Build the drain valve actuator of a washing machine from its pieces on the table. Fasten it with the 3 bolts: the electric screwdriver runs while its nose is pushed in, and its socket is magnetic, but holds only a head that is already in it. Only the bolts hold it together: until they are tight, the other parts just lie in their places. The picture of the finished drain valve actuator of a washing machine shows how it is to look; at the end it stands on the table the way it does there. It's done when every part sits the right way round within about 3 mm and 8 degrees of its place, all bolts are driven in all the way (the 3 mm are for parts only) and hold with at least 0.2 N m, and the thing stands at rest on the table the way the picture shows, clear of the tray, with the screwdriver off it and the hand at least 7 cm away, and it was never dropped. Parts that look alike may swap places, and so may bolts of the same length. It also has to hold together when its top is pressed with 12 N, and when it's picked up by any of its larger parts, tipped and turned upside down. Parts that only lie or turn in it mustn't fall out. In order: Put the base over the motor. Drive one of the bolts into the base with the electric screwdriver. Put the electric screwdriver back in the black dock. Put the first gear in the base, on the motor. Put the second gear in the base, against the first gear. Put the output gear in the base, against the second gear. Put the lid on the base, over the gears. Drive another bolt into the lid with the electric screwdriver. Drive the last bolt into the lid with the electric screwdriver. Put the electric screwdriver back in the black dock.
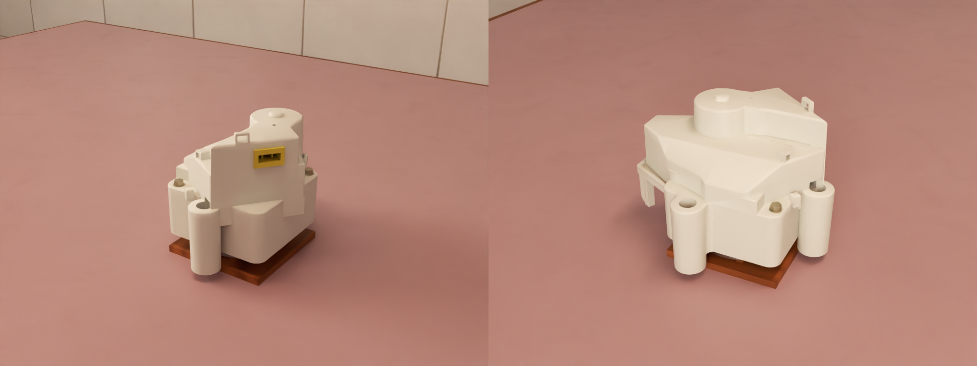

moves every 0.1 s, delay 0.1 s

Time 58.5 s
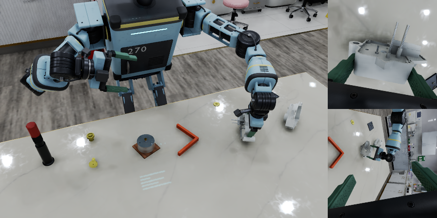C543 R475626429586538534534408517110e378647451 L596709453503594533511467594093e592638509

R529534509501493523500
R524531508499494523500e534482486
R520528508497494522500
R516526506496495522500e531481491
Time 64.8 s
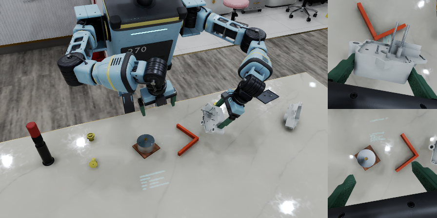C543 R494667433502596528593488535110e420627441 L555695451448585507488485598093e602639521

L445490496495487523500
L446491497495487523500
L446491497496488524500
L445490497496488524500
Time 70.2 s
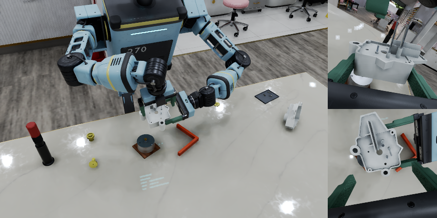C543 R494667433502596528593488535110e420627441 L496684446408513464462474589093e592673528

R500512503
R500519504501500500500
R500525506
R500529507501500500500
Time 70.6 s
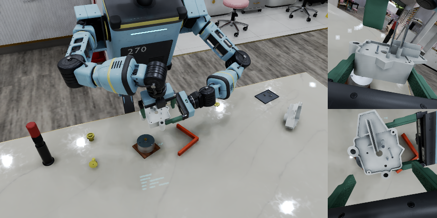C543 R494672434502596528593488535110e420630441 L496684446408513464462474589093e592673528

R500528507
R500523506
R500516505
R500509504
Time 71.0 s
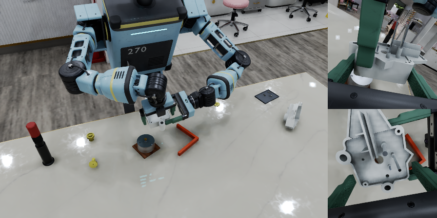C543 R494684437502596529593488535110e419636441 L496684446408513464462474589093e592673528

R500505502
hold
hold
R500499500500500500473
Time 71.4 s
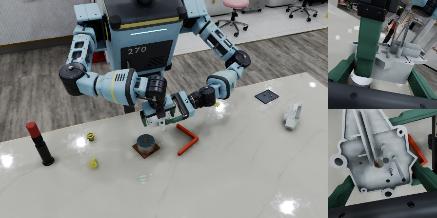C543 R494687438502596529593487535110e419638441 L496684446408513464462474589093e592673528

hold
hold
hold
hold
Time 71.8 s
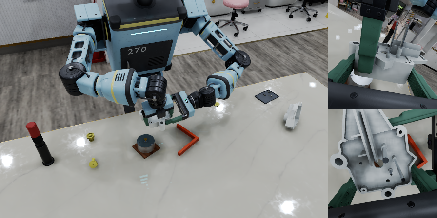C543 R494687438502596529593487535094e419638441 L496684446408513464462474589093e592673528

hold
hold
hold
hold
hold
hold
L500500500500500500517
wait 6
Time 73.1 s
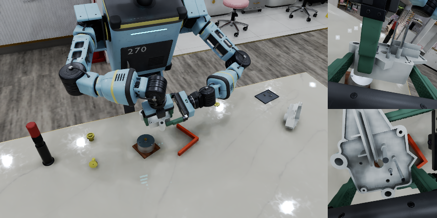C543 R494687438502596529593487535094e418638441 L496684446408513464462474589110e592673528

hold
L501500500
L502500501
L504500502
L509499504
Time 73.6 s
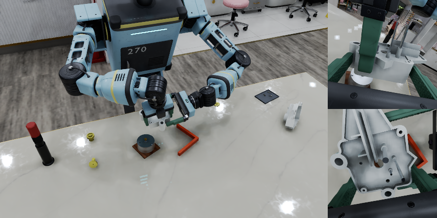C543 R494687438502596529593487535094e418638441 L497684446408513464462474589110e592673529

L515498506
L519498507
L521498507
L517497506
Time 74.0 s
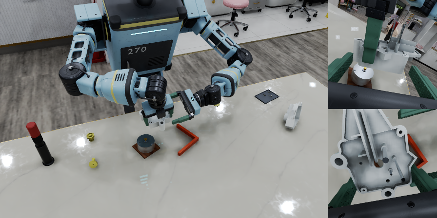C543 R494687438502596529593487535094e418638441 L504683449408513464462474589110e595672533

L511498505
R499500500 L506499503
hold
hold
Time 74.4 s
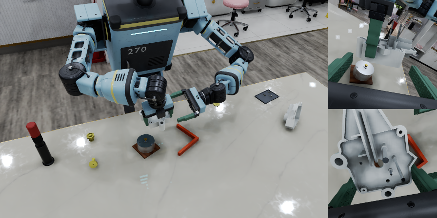C543 R494687438502596529593487535094e418638441 L508683451408513464462474589110e598671537

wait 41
R498500499500499500500 L502500500
R493502497499498499500 L506499502
R485505494497497499500e485498499 L512498505
R475509490495495499500 L520497508500500498500e512489512
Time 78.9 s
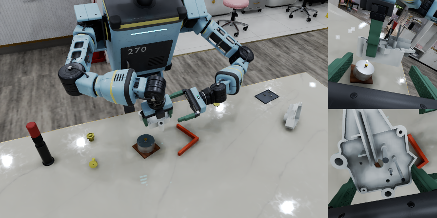C543 R493687438502596528592487536094e417638441 L509682451408513464462474589110e598671538

R466513486493492499500 L528495511501500495500
R459515482492490499500 L536493513503500490500
R455518480491490499500 L542494515506500486500
R453516479490490500500 L546492515507500482500
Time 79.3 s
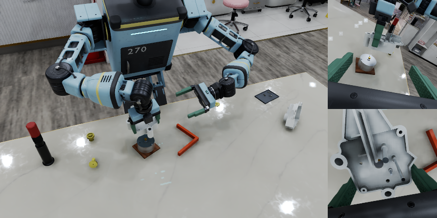C543 R479693432501598519587490548094e404638442 L521681456409521464460475588110e605663544

R455516480491490500500 L547493515508500479500
R461514483492491500500e467499510 L548492515509501477500
R468512487493493501500 L550492515509501476500
R478507490495495501500 L551492515508500477500
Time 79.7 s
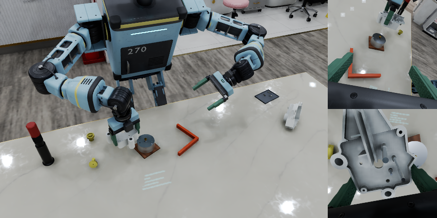C543 R460700423501600505579496561094e387640446 L541677463420551469452478585110e613646552

R487504494497497500500 L552491516509500477500
R495502498 L553490516509500476500e503476506
L553489516509501476500
L554490516509501477500
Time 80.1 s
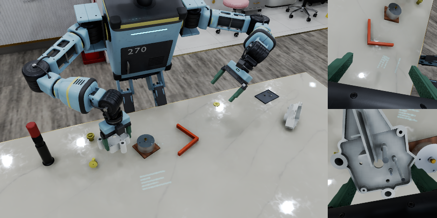C543 R453702420501600499576500565094e382640448 L564673470443579477446484582110e616635557

L554492517509500477500
L554490517509500476500
L551488516509501477500
L544489514508501480500
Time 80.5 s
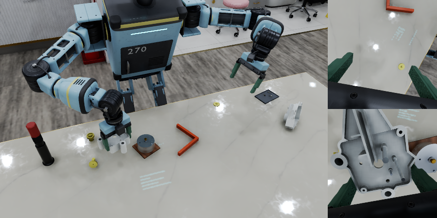C543 R453702420500600500576500565094e382639448 L588669478473596489442493581110e616629559

L536492511506500484500e500491499
L525495507504500489500
L515497504503501493500
L506498501
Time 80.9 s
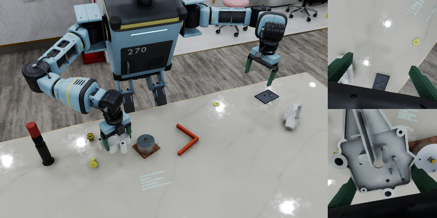C543 R453703420500600500576500565094e382640448 L603665483496600498441499581110e616626559

hold
hold
hold
L500500500
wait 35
R505500501
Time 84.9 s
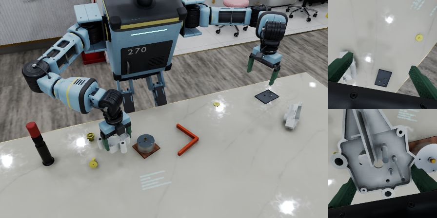C543 R453702420501600500576500565094e382640448 L605664483499600499441500581110e616626558

R511500503
R520499507500499500500
R528499510
R534500511e528500491
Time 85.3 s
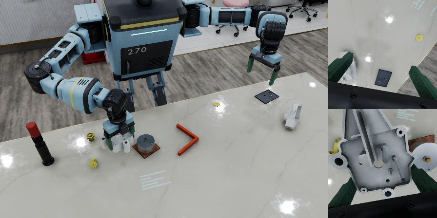C543 R458702422501600499575500566094e385641447 L605664483499600499441500581110e616626558

R536500511
R536500512500499500500
R535501512
R530504510500499499500
